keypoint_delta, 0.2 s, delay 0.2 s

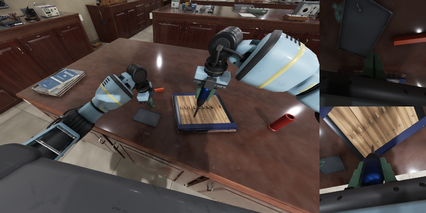R 184 321 327, 0 100 -1, 93 0 -36, 35. L -48 456 397, 24 97 -2, 15 -1 99, 2. Base. Head 12 50. Camera 521, 0 76 65, 100 0 0

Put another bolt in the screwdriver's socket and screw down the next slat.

R500499500509500496490500503 L558513505578464496578464487 B500500500
